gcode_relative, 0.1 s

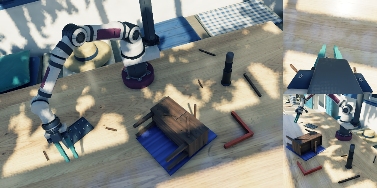R 410 -362 77, 45 14 -88, 11 -99 -10, 26. Camera 971 -83 947, -67 5 -74, 24 96 -14

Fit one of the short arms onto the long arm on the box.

G91 G1 X-11.3 Y-19.0 Z-4.6 A-0.5 B-1.5 C1.0 S26.0
